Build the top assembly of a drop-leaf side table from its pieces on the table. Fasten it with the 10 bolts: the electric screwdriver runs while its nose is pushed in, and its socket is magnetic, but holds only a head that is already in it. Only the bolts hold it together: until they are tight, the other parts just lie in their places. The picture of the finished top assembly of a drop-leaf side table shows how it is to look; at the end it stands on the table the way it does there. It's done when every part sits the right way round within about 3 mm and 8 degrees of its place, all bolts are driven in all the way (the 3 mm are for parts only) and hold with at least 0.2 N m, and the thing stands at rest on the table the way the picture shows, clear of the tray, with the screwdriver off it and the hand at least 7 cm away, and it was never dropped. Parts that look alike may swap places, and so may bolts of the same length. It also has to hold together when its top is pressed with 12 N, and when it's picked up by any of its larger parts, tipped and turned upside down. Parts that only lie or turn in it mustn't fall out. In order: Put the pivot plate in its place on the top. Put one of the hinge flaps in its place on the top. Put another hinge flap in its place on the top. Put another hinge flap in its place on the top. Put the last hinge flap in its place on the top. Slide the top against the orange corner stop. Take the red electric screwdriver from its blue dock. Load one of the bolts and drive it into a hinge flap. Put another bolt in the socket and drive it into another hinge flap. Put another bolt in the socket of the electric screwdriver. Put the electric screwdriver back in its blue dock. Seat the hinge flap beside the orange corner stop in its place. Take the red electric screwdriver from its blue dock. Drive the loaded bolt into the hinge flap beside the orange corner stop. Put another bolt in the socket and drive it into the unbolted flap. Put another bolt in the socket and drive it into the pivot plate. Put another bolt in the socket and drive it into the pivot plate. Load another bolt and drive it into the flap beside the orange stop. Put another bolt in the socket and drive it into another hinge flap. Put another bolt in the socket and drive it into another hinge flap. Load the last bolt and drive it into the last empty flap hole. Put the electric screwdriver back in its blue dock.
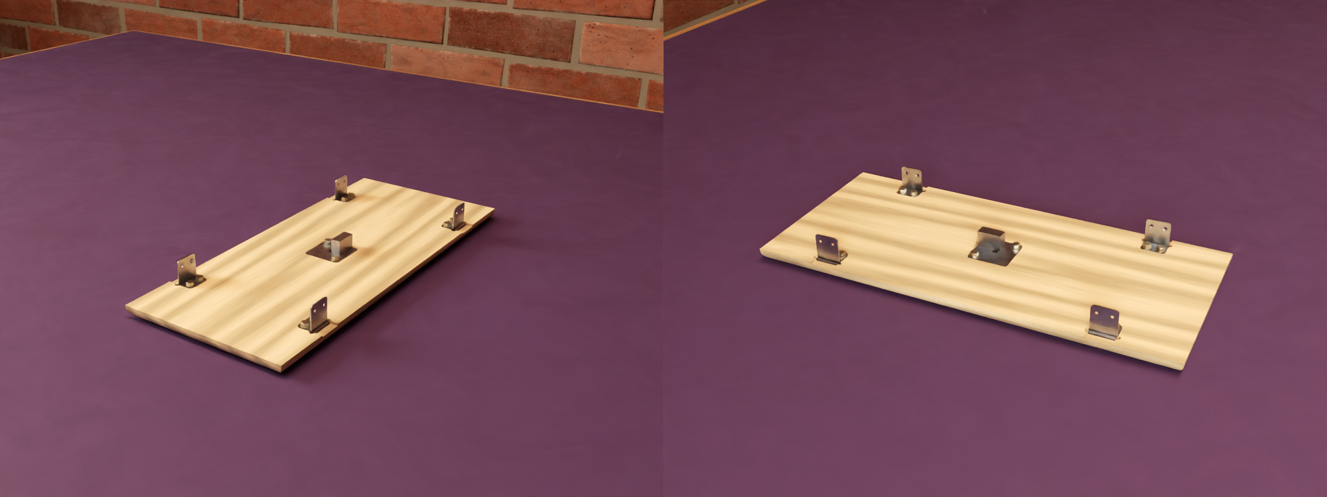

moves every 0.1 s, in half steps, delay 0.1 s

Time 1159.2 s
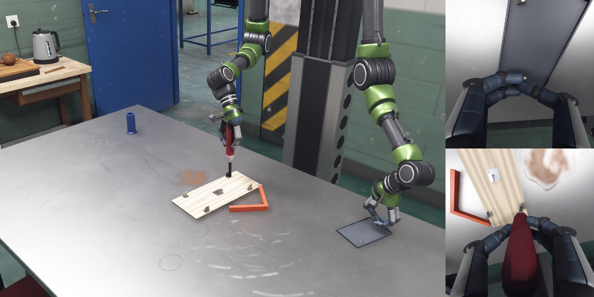C527 R511674589501600499444501583019t500482644i512518646m488517645e537604681 L627706517501600504438497579000t500504627i512497630m488497630e620601569

hold
hold
hold
hold
hold
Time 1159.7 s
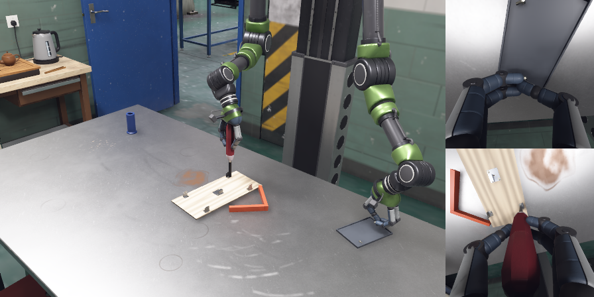C527 R511674589501600499444501583019t500482644i512518646m488517645e537604681 L627706517501600504438497579000t500504627i512497630m488497630e620601569

hold
hold
hold
Ri500483493
hold
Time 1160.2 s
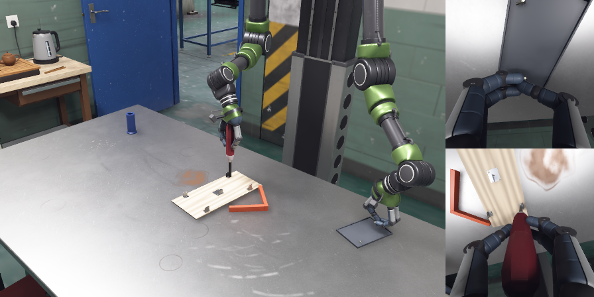C527 R511674589501600499444501583019t500482644i512518646m488517645e537604681 L627706517501600504438497579000t500504627i512497630m488497630e620601569

hold
hold
hold
hold
hold
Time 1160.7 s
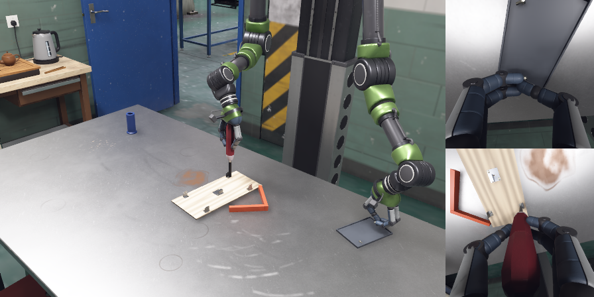C527 R511674589501600499444501583019t500482644i512519645m488517645e537604681 L627706517501600504438497579000t500504627i512497630m488497630e620601569

hold
hold
hold
hold
Rt500519492
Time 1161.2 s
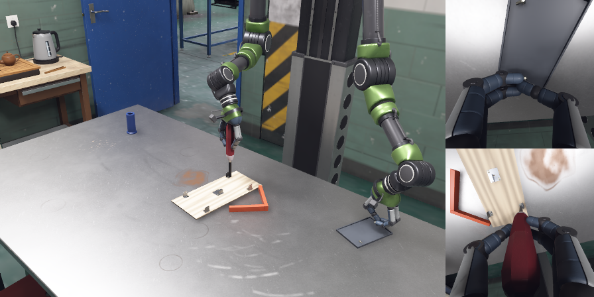C527 R511674589501600499444501583019t500482644i512519645m488517645e537604681 L627706517501600504438497579000t500504627i512497630m488497630e620601569

Rm500486495
hold
hold
hold
hold
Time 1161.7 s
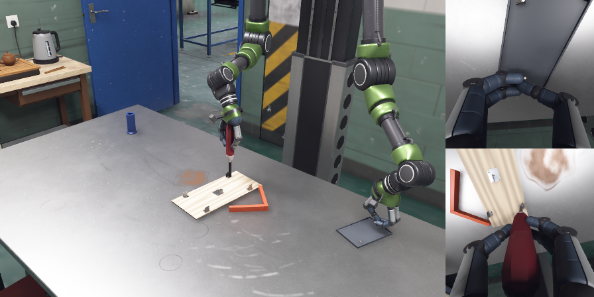C527 R511674589501600499444501583019t500482644i512519645m488517645e537604681 L627706517501600504438497579000t500504627i512497630m488497630e620601569

hold
hold
hold
hold
hold
